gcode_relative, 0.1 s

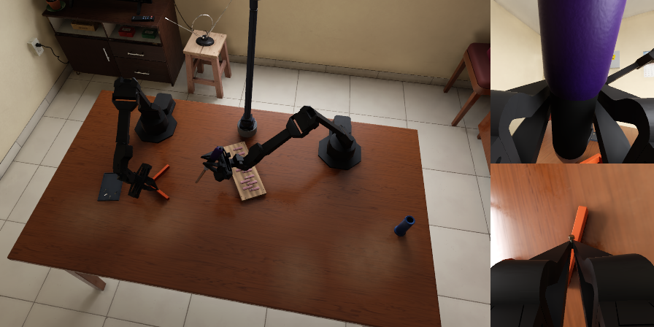R 441 -337 58, -16 45 -88, 95 -16 -25, 2. L 379 -108 244, 40 -75 53, -88 -47 0, 29. Camera 1114 200 1395, -54 -10 -83, -18 98 -1

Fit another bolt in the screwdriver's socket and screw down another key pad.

T1 G91 G1 X-2.8 Y24.7 Z2.8 A3.6 B-1.9 C6.0 S0.0
T2 G91 G1 X-1.6 Y-2.8 Z-0.5 A-0.8 B-0.4 C-0.2 S19.4
